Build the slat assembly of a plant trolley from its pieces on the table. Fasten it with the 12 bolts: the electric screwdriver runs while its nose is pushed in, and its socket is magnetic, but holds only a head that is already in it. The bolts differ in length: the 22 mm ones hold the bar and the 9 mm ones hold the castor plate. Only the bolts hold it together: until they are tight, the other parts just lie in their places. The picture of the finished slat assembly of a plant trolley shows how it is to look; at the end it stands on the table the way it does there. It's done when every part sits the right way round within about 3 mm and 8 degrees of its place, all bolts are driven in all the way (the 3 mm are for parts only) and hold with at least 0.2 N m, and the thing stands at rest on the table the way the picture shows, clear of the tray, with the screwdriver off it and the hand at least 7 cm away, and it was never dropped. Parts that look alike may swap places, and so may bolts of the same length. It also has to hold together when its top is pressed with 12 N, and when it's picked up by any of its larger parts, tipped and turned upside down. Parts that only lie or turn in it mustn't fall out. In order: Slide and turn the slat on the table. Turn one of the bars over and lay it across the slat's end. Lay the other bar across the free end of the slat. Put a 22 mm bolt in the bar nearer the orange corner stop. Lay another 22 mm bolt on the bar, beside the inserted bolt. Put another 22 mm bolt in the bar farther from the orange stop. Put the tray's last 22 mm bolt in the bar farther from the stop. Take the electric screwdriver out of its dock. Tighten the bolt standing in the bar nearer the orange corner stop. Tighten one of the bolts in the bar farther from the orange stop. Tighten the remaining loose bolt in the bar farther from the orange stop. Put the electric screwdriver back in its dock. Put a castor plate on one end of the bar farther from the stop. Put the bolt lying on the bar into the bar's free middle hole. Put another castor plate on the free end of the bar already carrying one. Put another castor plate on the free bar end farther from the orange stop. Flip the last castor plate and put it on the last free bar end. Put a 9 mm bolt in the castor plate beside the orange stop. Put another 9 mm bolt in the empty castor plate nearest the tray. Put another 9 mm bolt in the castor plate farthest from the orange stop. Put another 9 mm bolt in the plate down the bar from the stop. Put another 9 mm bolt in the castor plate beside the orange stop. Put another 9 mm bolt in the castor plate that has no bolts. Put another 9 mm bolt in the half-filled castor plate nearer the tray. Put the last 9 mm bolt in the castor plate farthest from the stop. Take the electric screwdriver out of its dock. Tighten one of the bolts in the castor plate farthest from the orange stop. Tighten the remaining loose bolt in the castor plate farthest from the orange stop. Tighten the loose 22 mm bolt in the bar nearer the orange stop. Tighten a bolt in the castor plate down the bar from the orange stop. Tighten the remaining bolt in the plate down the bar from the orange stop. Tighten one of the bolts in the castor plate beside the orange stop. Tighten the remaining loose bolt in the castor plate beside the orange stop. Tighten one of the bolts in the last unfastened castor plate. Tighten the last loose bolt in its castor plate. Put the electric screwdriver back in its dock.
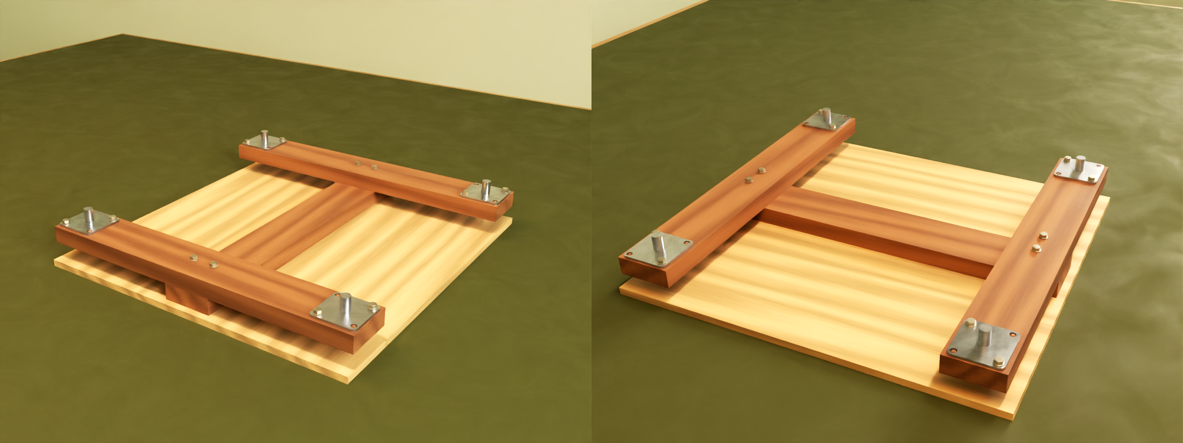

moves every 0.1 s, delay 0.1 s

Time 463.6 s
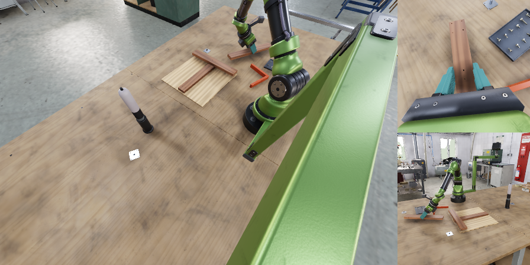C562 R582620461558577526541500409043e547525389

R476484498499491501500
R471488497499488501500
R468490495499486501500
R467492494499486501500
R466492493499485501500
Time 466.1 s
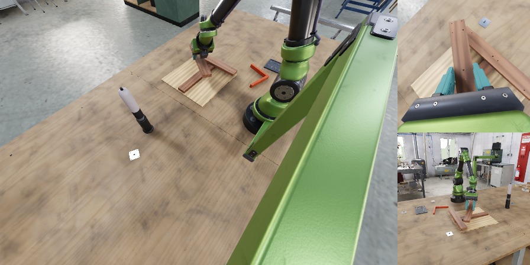C562 R498607420483581557596501528043e548504353

R478506471501483501500
R479507470501483501500
R480507470501483501500
R481508469502483501500
R483509468502484501500
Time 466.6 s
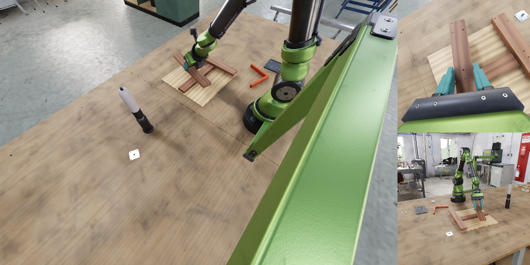C562 R487611404465579550582501557043e547504349

R486510471501485501500
R489511475501487501500
R492512481501490501500
R494512487501493501500
R497511493
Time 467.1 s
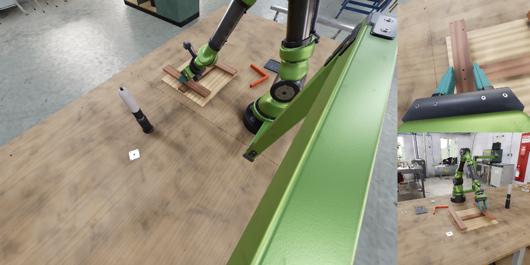C562 R480617390452577542566500575043e545505352

R499507497
R500503500500499500500
R500501500
hold
hold
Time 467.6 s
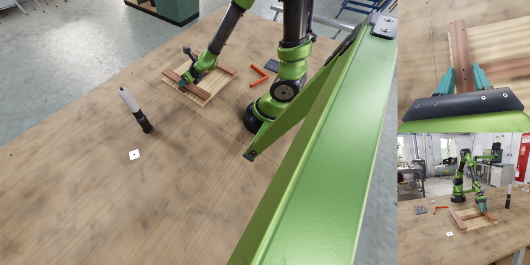C562 R480620389451577541564500577043e543507355

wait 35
R499500499
R498501497
R497501496
R496500496500501500500
R497501497
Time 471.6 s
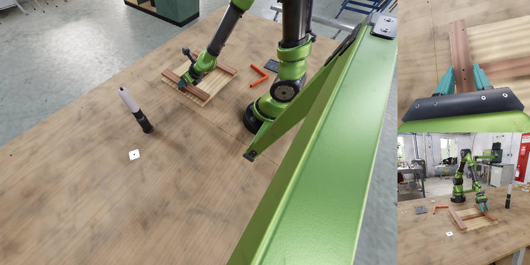C562 R479620388451577541565500576043e542507354

R498503499
R499504500
R499503500
R500502499
R500502500
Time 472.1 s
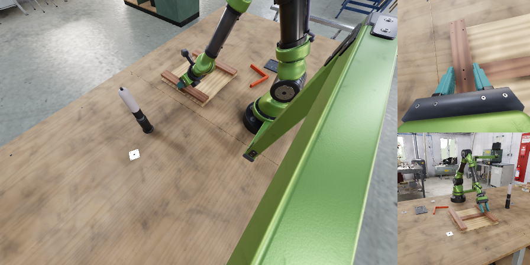C562 R478622387451577541565500576043e540508355

R500502500
R500502500
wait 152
R500503500500500500514
R500503500500500500512
hold
hold
hold
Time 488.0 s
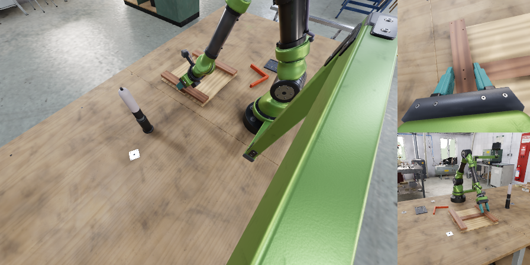C562 R478622387451577541565500576054e539508355

hold
R501498500
R501494500
R501490502499501500500
R502486505498503501500
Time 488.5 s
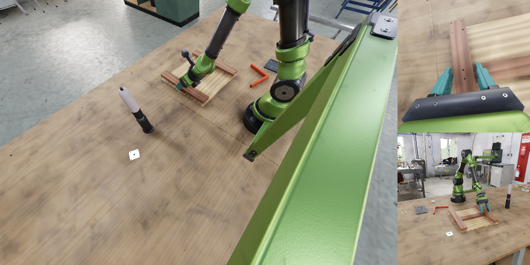C562 R478622387451577541565500576055e540508355

R505484511496507501505
R511485519494514502500
R516488525491520503500
R522494532489526505500
R525498534488528506500
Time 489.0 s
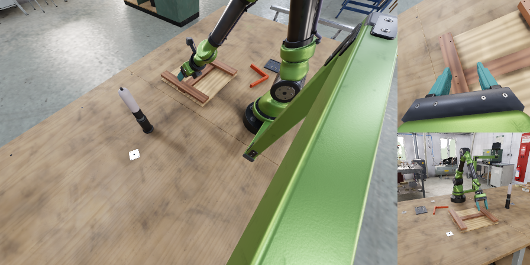C562 R483614395458580543579509561060e546504350

R526500532489526505500
R524501529491524505500
R527502529491526505500
R531501531489530506500
R535500532489533507500
